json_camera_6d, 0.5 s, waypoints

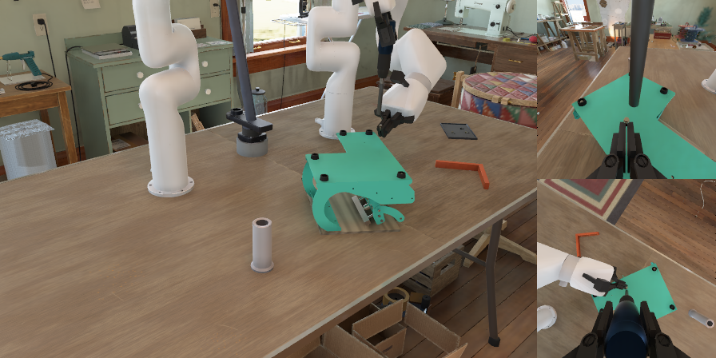R 268 -329 1128, 32 90 31, -32 41 -85, 34. L 291 -130 1242, -59 68 -44, -76 -28 58, 2. Camera 616, 0 -90 -43
{"right": {"position": [0.268, -0.329, 1.128], "rotation": [0.889, -0.175, -0.423, -0.324, 0.410, -0.853], "gripper": 0.034}, "left": {"position": [0.291, -0.130, 1.242], "rotation": [-0.273, -0.674, -0.686, -0.764, -0.282, 0.581], "gripper": 0.002}}

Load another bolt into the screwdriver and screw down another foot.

{"right": {"position": [0.268, -0.330, 1.128], "rotation": [0.889, -0.176, -0.423, -0.324, 0.410, -0.853], "gripper": 0.020}, "left": {"position": [0.284, -0.150, 1.236], "rotation": [-0.273, -0.674, -0.686, -0.763, -0.282, 0.581], "gripper": 0.000}}
